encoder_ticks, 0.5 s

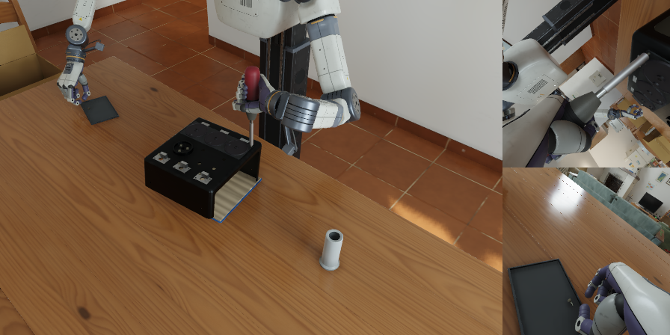R joints 92 64 -138 88 -27 9 128, 537 -374 785, -2 18 -98, 93 37 4, 3, tips 18 34 107, 18 60 108, 7 44 74, -10 41 66, -21 39 59. L joints 14 33 17 99 121 -109 -156, 444 260 1035, 50 -86 -8, 86 48 16, 0, tips 36 -65 103, 20 -35 73, 5 -33 72, -9 -28 68, -21 -28 66. Torso joints 704. Base. Camera 1078 919 1611, -55 -50 -66, -67 74 0
3100,2775,483,3044,1737,2154,3500,3,18,34,107,18,60,108,7,44,74,-10,41,66,-21,39,59,2208,2428,2237,3174,3427,802,276,0,36,-65,103,20,-35,73,5,-33,72,-9,-28,68,-21,-28,66,704,0,0,2048

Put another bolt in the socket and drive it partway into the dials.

3098,2775,486,3042,1738,2155,3499,3,18,34,107,18,60,108,7,44,74,-10,41,66,-21,39,59,2214,2425,2230,3173,3422,806,279,0,33,-73,97,21,-42,52,5,-45,57,-10,-45,55,-22,-40,44,704,0,0,2048
